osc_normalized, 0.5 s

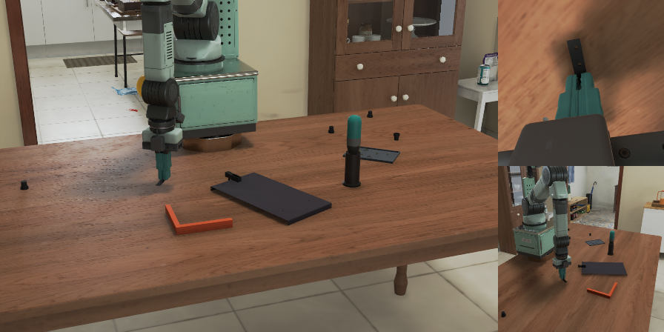R 305 -209 34, 0 -1 -100, -53 -85 0, 3. Camera 1975 -529 685, -89 30 -35, 32 95 -1

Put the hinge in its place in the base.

[0.125, 0.049, 0.041, -0.001, 0.001, -0.569, 1.00]
